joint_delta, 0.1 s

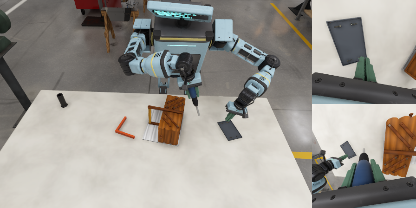R joints 114 10 -73 84 95 -90 75, 495 56 1090, 0 32 -95, 0 -95 -32, 34. L joints 73 65 -65 109 84 -75 36, 436 303 846, 0 -27 -96, -7 -96 27, 2. Torso joints 442. Base. Camera 1283 -98 1823, -70 -4 -71, -5 100 0

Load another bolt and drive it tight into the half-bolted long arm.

R438520532587465574548467 L485520521502541520637498 T499 B500500500
